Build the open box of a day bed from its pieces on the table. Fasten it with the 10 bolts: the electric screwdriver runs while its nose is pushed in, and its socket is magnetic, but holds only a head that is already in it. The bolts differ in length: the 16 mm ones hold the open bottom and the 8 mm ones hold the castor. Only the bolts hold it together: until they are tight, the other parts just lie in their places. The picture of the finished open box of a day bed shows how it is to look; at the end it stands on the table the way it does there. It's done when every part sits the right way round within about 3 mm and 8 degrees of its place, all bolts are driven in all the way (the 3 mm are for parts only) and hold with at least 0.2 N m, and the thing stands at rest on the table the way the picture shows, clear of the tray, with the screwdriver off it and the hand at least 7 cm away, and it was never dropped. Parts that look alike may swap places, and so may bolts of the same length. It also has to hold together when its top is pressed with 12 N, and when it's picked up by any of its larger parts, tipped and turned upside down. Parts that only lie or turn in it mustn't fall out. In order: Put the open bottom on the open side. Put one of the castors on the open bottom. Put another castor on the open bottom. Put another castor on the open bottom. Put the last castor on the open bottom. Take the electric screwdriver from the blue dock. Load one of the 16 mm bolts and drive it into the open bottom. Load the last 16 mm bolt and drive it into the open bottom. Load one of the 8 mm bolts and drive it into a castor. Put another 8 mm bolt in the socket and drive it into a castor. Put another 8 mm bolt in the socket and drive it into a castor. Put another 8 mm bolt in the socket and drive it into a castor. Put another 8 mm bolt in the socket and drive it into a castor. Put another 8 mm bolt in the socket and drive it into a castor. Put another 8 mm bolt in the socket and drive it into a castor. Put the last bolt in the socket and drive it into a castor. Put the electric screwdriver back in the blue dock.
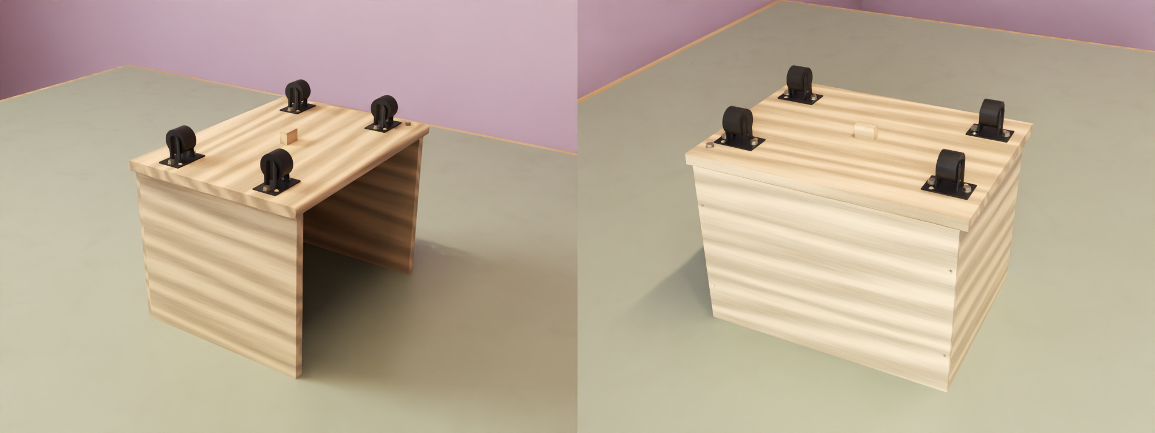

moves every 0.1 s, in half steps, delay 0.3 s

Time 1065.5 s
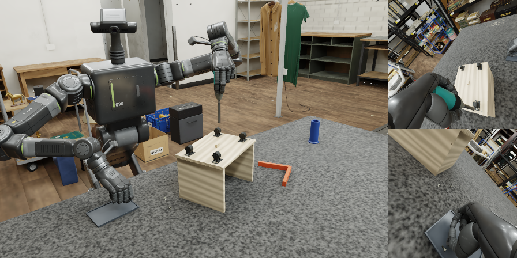C521 R431648463500600506588503452000t518539606i520552608m506544566r490542559l478541554e333596482 L522572522500600497494503600029t515480624i524436625m507436625r490457556l478458551e542549610

R516470498554546502500 L433478450500538500500e480484431
R516470498557548506500 L448482461500530500500
R517472502555548508500 L453480465500526500500
R519468502556550510500 L451480464500528500500
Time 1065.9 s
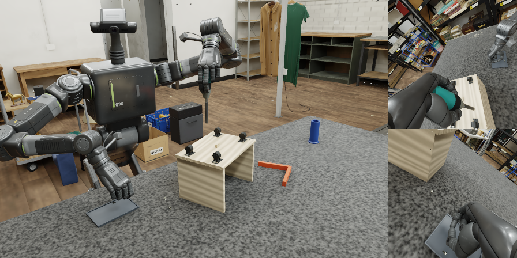C521 R433642464502596529577517438000t518539606i520552608m506544566r490542559l478541554e336595480 L511568510501600498521502598028t515479624i524436625m507436625r490457556l478458551e539546596

R519474502556552512500 L451482464500528500500
R518474500555552514500 L451482464500528500500
R517474502553550517500 L451480464500526500500
R515472505553550519500 L449480464498526500500e467488446
